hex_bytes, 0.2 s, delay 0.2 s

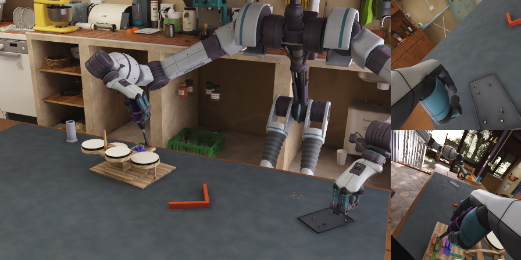R -209 591 1627, 22 98 1, 75 -16 -64, 25, tips 22 34 153, 34 80 154, 9 80 154. L 443 717 1159, 0 100 0, 78 0 63, 0, tips 24 -44 134, 27 -72 136, 9 -54 93. Base. Camera 1547, 0 37 93, 100 0 0

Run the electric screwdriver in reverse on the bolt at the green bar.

80A7FE7E68088008A2E9A800800800800800800800800800800800800800800800FFF800800800800800800800800800800800800
